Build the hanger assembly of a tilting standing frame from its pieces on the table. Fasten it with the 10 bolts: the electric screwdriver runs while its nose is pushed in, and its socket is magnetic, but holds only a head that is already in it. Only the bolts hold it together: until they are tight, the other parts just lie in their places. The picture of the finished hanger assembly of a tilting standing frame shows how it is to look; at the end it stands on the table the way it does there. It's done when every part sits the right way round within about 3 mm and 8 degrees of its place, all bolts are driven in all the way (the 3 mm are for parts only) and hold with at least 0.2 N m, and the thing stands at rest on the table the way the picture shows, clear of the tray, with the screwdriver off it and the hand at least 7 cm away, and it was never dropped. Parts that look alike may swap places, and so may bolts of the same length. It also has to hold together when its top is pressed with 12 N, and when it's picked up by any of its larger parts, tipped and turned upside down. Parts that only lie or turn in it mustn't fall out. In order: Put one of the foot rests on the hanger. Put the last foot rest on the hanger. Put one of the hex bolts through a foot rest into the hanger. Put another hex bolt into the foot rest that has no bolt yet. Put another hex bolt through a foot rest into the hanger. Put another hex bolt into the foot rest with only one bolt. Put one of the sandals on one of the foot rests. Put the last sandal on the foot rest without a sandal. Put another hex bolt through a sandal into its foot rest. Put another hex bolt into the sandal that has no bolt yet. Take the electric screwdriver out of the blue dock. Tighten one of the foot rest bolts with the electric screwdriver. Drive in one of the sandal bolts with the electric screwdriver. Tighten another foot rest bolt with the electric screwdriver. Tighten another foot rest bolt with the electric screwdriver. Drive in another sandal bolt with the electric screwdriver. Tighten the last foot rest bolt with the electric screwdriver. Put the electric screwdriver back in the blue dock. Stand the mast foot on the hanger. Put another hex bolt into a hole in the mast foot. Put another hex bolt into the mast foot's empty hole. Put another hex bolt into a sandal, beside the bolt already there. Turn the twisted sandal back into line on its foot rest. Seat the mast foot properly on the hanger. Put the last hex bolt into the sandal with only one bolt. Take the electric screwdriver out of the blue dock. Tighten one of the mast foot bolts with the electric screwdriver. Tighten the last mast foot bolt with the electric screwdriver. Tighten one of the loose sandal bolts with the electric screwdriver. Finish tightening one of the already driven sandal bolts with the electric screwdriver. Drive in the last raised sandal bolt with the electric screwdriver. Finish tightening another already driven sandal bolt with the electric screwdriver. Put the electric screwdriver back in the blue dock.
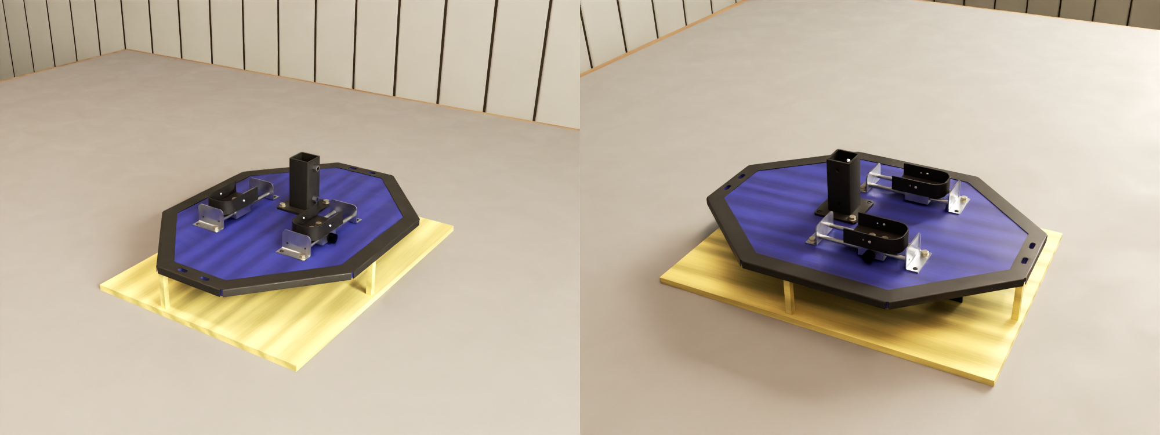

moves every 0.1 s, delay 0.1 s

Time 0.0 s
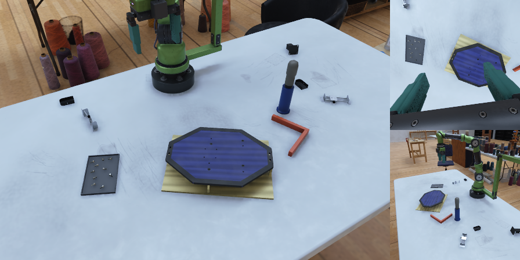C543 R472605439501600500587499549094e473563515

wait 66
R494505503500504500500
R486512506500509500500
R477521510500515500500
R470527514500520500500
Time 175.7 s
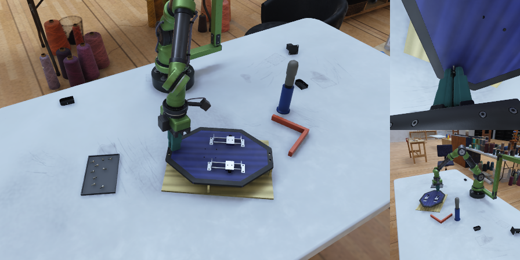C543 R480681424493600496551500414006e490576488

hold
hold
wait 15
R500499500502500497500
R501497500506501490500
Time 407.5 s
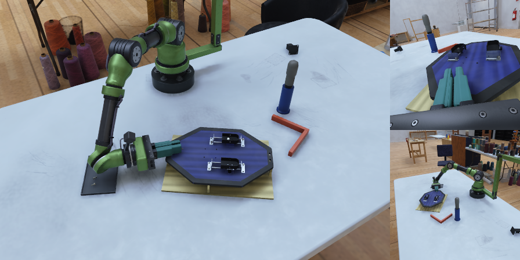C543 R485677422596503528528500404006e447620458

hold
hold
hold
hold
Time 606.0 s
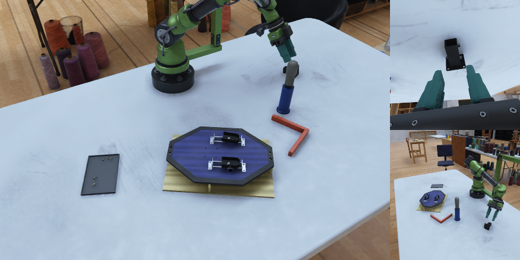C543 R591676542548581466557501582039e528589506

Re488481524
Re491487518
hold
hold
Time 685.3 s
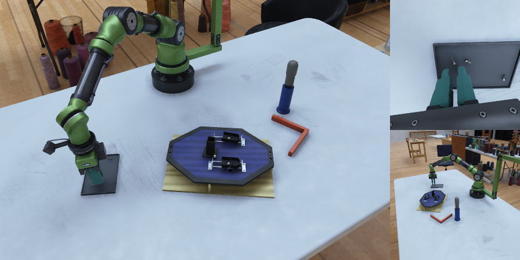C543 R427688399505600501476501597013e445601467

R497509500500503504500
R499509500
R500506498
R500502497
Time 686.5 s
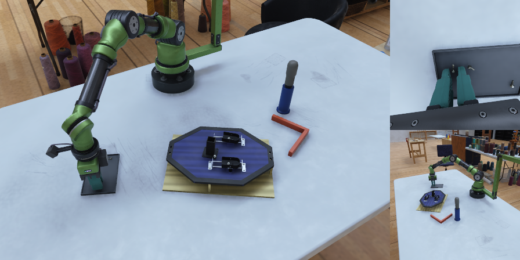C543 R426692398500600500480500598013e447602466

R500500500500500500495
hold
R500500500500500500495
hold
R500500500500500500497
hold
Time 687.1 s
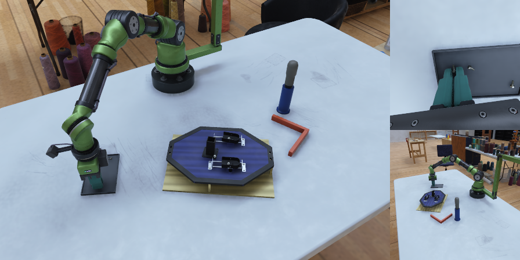C543 R426692398500600500480500598007e447602466

hold
hold
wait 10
R500499500
R501491500
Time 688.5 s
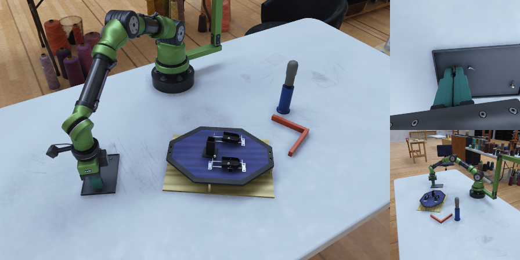C543 R426692398500600500480500598006e447603466

R505482501
R517476503500498500500
R530475505500496499500
R541475506500495499500
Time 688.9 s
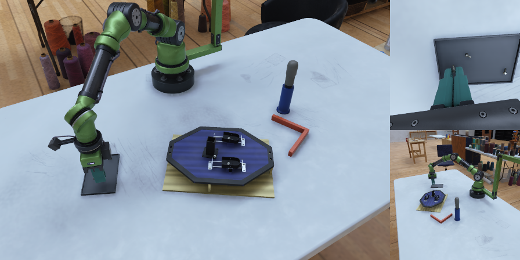C543 R431685399500600500478500598006e449598468

R547476508500495499500
R549476509501495499500
R548476509501495499500
R548476508501495499500
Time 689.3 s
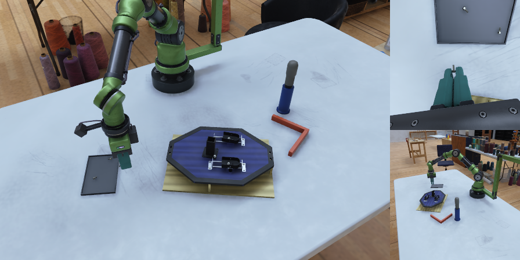C543 R453673403502600500470500595006e459586474

R549476509501495499500
R549480509501494499500
R550484508501494498500
R552489509500494498500
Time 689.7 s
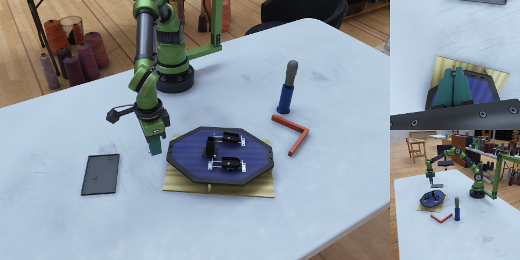C543 R475664407503600502462500592006e467580479

R553493510500495499500
R554497511501494499500
R553498511501494499500
R552502511501494499500
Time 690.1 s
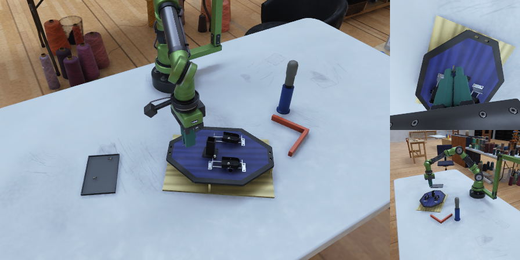C543 R495662411505600502455500589006e473578480

R552506511501494498500
R552511510500495498500
R553514509500495499500
R552515508501494499500
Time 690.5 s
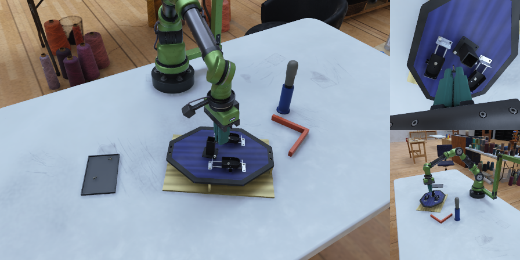C543 R517665416506600504448500585006e481580479

R551515507501494499500
R549515507500495499500
R545516508500495499500
R531515506
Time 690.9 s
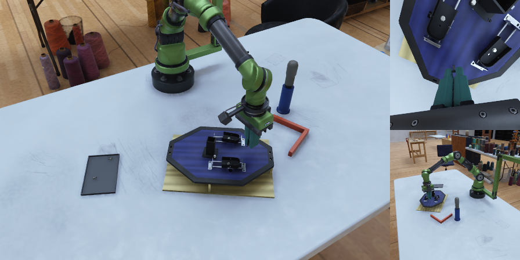C543 R539672419506600505441500581006e491586475

R517514503500498499500
R506508500
R502503500
hold
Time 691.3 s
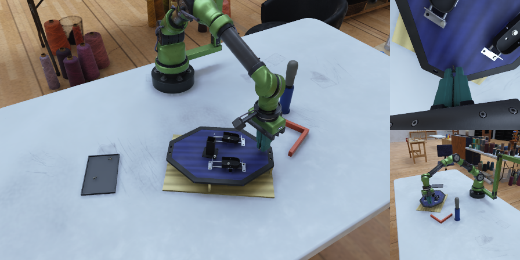C543 R546677420507600506439500579006e496590473

hold
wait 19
R499500500500499500500
R499501500500496500500
R499503499500493500500
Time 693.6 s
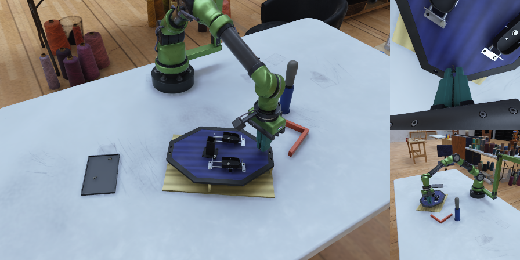C543 R545677420507600506438500578006e496590473

R499504499500490500500
R499504500500489500500
R500504500500490500500
R500504500500493500500
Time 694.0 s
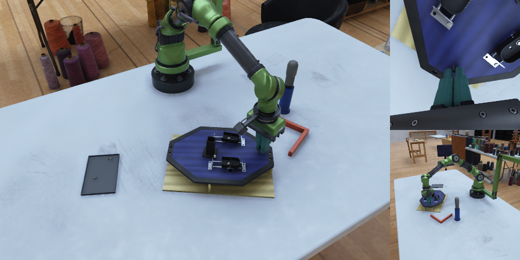C543 R545678420506600507428500570006e496591472

R500506500500496500500
R500506500
hold
R500500499500500500514
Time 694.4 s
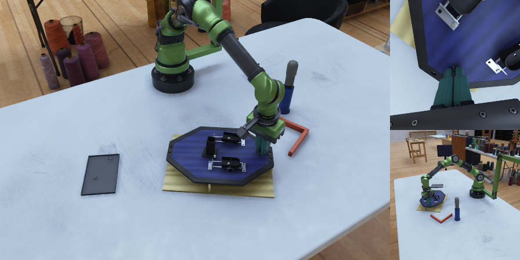C543 R545680420506600507424500565006e496593471

hold
R500500500
hold
hold
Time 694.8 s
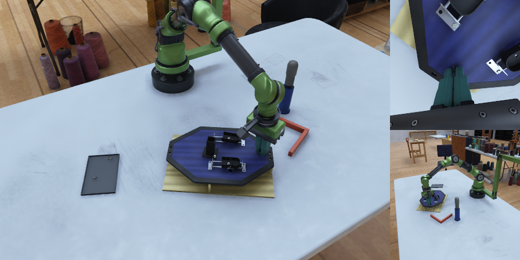C543 R545680420506600507424500565013e496593471

hold
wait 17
R500500500498500502500
R499498499493501506500
R499496498487502511500
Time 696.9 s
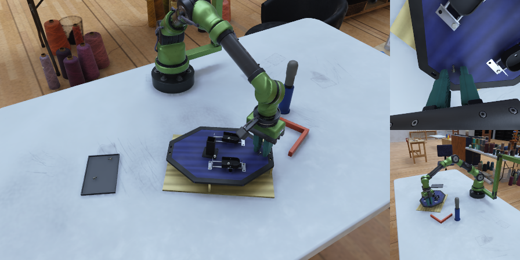C543 R545680420505600506424500565020e496593471

R498495498483502515500
R498495498480502518500
R497495498478503520500
R498494498477503522500
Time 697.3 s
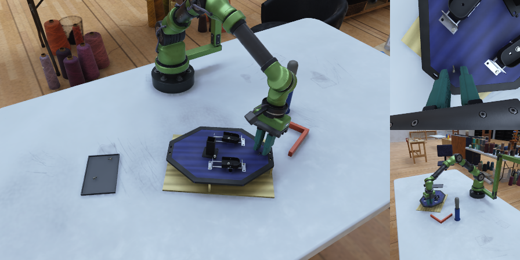C543 R544679419484597483426500567020e505589479

R498495498476503523500
R498497499476503523500
R498498499476503523500
R499498498477503523500
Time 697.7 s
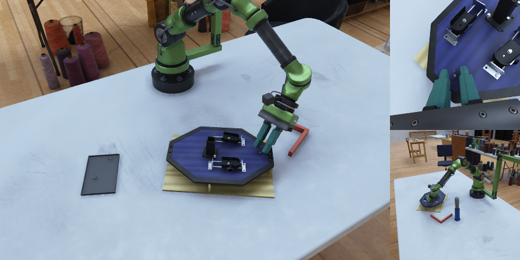C543 R543677418454575453429500570020e521592490

R500499498479503522500
R500500499481503520500
R500501500484502517500
R500501500488502513500
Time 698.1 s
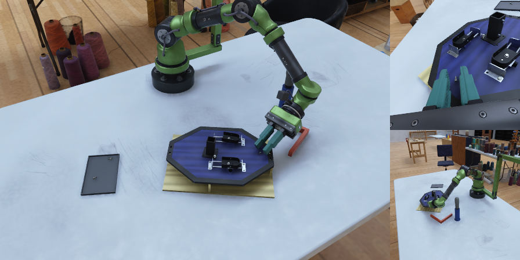C543 R543676417433539438432501574020e536607497

R500501500494501507500
hold
hold
R500500500500500500500
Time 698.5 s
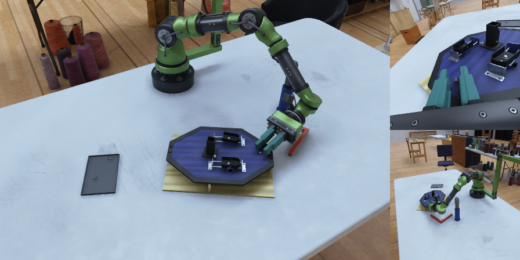C543 R543676418428524435433501575020e541616499

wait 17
R499501498
R498502497500499500500
R498502497500498500500
R498502499
hold
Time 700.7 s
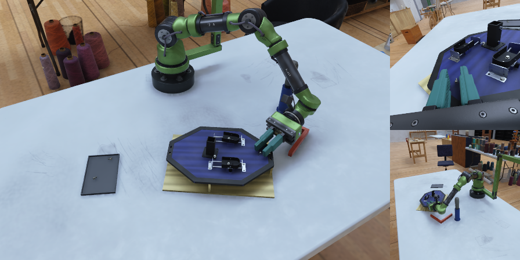C543 R542677417429524434432501574020e541615498

hold
R500500500500500500480
hold
hold
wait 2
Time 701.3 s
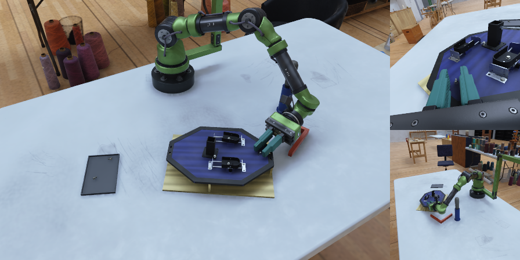C543 R542677417429524434432501573013e541615498

hold
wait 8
R500499500
R501491499
R501481499
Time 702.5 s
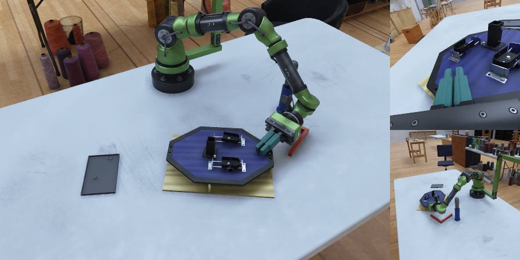C543 R542677417429524434432501573006e541615498

R501473501
R500470502
R499467501
R496467501501502499500
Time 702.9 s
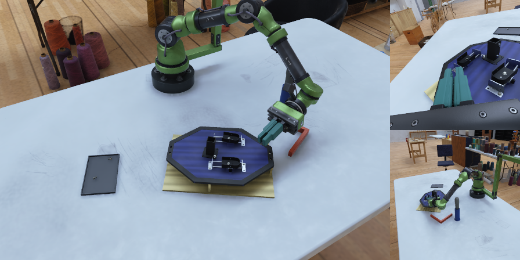C543 R542663417429524434432501573006e538606501

R489471502505507494500
R482477504509513489500
R477488505511517485500
R475499506511519483500
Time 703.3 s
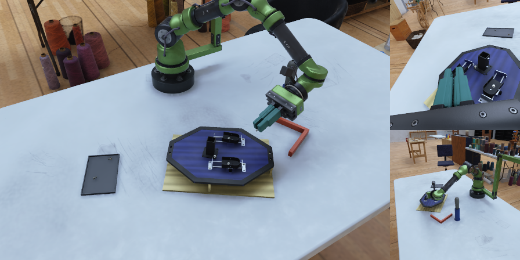C543 R537654418425538446442501582006e533599500

R474504507510520481500
R476505507509520480500
R477505507508520480500
R478505507506520480500
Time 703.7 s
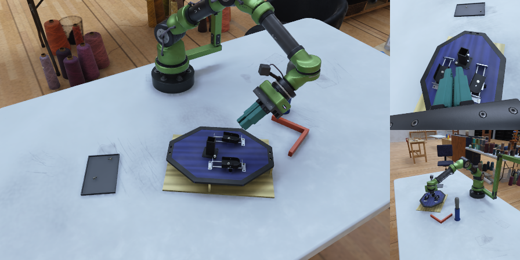C543 R526655421428565475468501595006e524592493

R478504506504520479500
R479504505503519478500
R479504504501519478500
R479504504500519479500
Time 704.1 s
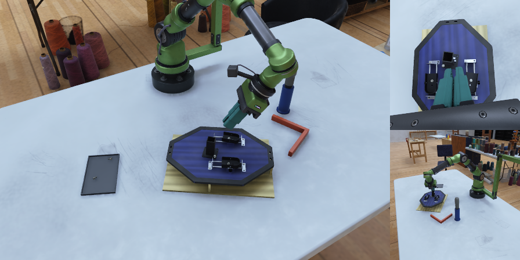C543 R517657423449586498497500600006e512585489

R479502503498520479500
R480501502497520479500
R480501502495519479500
R480502502493519480500
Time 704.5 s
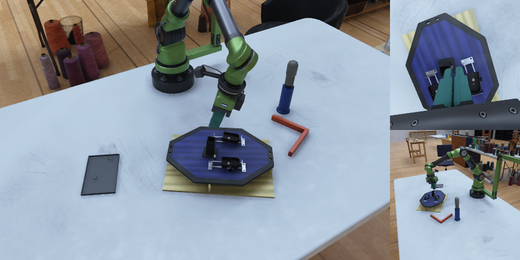C543 R508658424479598506526500596006e498577489

R482511501493518482500
R485521501494515485500
R490528501496509491500
R496530500498503497500
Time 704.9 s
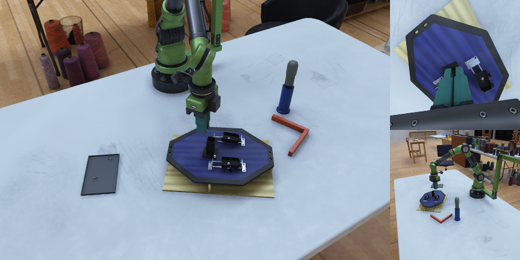C543 R501664425504600499549499587006e488571494

R499528500
R499524500
R499515500
hold
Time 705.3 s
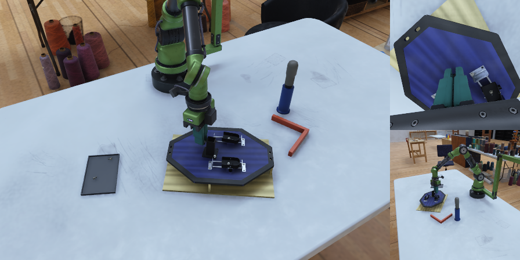C543 R500676425505600498550499587006e488574490

hold
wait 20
R501501500
R501504500
R502507500
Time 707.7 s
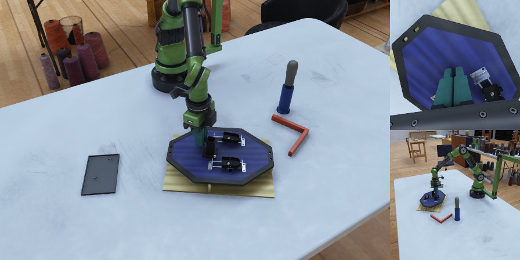C543 R500677425505600498550500587006e488574489

R501506500
R500504500
R500503500
R500503500
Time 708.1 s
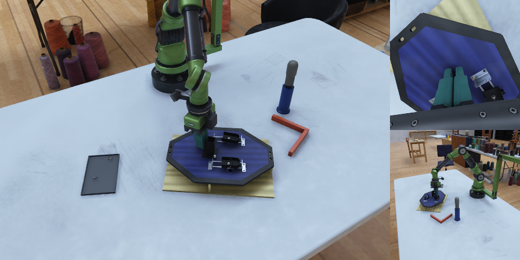C543 R501679425505600498550500587006e489575488

hold
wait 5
R501502501
hold
R502502501
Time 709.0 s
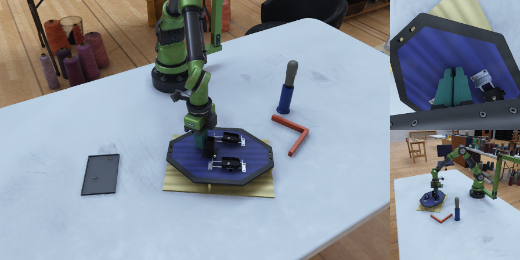C543 R501679425505600497550500587006e489575488

R502502502
hold
R502502502
R502503502
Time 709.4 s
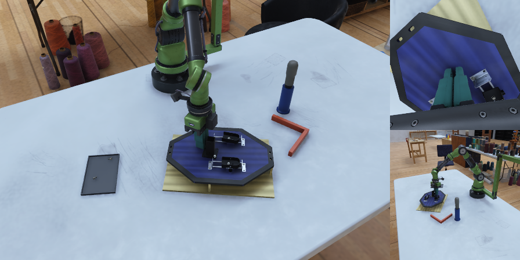C543 R501679425505600497550500587006e489575488

hold
hold
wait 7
R501502503
hold
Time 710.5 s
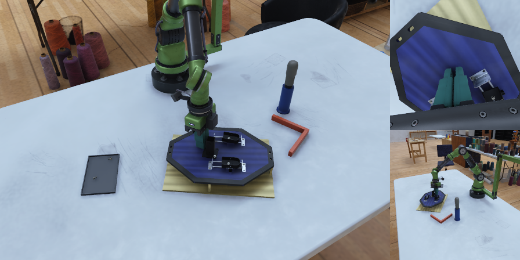C543 R501679425505600497550500587006e489575488

R501502501
hold
R500502500
R500502499
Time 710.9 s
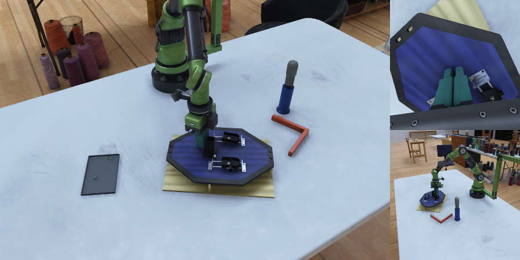C543 R501679425505600497550500587006e489575488

R499502499
hold
R500503500
hold
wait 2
